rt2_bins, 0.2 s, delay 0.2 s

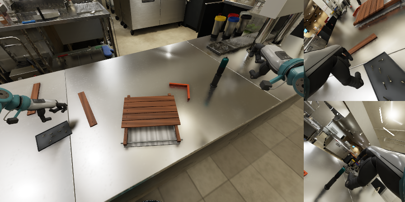R 588 -380 316, 64 0 -77, 77 -1 64, 30, tips 16 16 107, 16 78 108, 6 43 74. L 530 479 54, 0 0 -100, -72 69 1, 30, tips 16 -16 107, 16 -78 108, 6 -44 74. Base. Head 0 48. Camera 150 0 591, 67 0 -74, 0 -100 0

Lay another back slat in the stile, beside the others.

0 128 128 128 128 128 128 176 128 128 128 128 128 128 128 128 128 128 128 128 128 128 128 175 128 128 128 128 128 128 128 128 128 124 137 110 128 128
